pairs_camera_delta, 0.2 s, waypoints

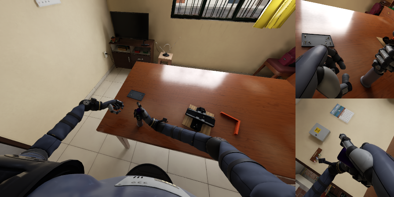R -104 98 604, -91 1 -42, -23 -85 48, 0, tips 65 97 78, 21 34 70, 6 31 58, -11 28 52, -28 39 68. L -180 85 693, 75 62 22, -41 70 -59, 3, tips 18 -34 106, 18 -60 108, 6 -43 74, -10 -40 66, -21 -39 59. Base. Head 9 50. Camera 695, 0 -64 -77

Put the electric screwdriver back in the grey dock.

R: position x=+1 y=+3 z=+4 rotation rx=+0.5 ry=+1.0 rz=-0.1 thumb thumb_x=-1 thumb_y=-1 thumb_z=+2 index index_x=+0 index_y=+0 index_z=-3 middle middle_x=+0 middle_y=+2 middle_z=-1 ring ring_x=+0 ring_y=+1 ring_z=-1 little little_x=+0 little_y=+1 little_z=+0 | L: position x=+0 y=+0 z=+0 rotation rx=+0.0 ry=+0.0 rz=+0.1 grip=-1 thumb thumb_x=+0 thumb_y=-1 thumb_z=+0 index index_x=+0 index_y=+1 index_z=+0 middle middle_x=+0 middle_y=+0 middle_z=+0 ring ring_x=+0 ring_y=+0 ring_z=-1 little little_x=+0 little_y=+0 little_z=+0 | base forward=+0 left=+0 turn_left=+0.0 | head pan=-0.1 tilt=+0.0
